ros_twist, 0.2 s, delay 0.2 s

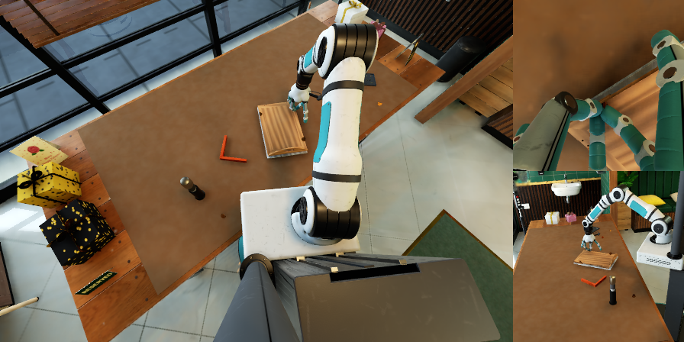R 669 -96 38, 0 -1 -100, -6 100 -1, 1, tips 0 -7 143, 89 -29 145, 7 7 144, -7 7 144, -90 -29 145. Base. Camera 1 180 836, 38 -4 -93, -10 -100 0

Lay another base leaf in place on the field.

twist: {linear: {x: 0.000, y: 0.000, z: 0.000}, angular: {x: 0.00, y: 0.00, z: 0.00}}
gripper: {position: 0.005}
thumb: {thumb_x: 0.000, thumb_y: -0.008, thumb_z: 0.000}
index: {index_x: 0.007, index_y: -0.003, index_z: -0.003}
middle: {middle_x: 0.008, middle_y: 0.008, middle_z: 0.002}
ring: {ring_x: -0.008, ring_y: 0.008, ring_z: 0.002}
little: {little_x: -0.012, little_y: 0.000, little_z: -0.006}
cmd_vel: {linear: {x: 0.000, y: 0.000}, angular: {z: 0.00}}
